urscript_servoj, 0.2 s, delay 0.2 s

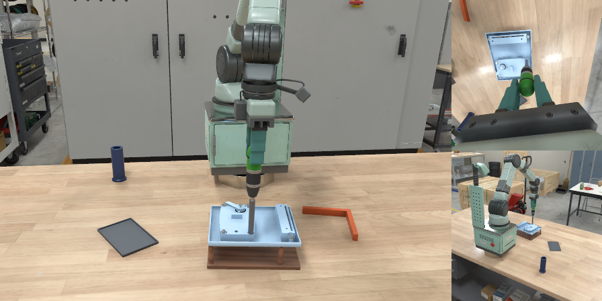R joints -12 31 -20 103 12 49 76, 475 -63 267, -1 -2 -100, 100 0 -1, 31. Camera 1257 -218 573, -93 11 -35, 11 99 1
servoj([-0.2075, 0.5391, -0.3550, 1.7920, 0.2056, 0.8569, 1.3291])
rq_move(171)

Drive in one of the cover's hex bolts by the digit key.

servoj([-0.2012, 0.5452, -0.3498, 1.7991, 0.2133, 0.8456, 1.3215])
rq_move(254)
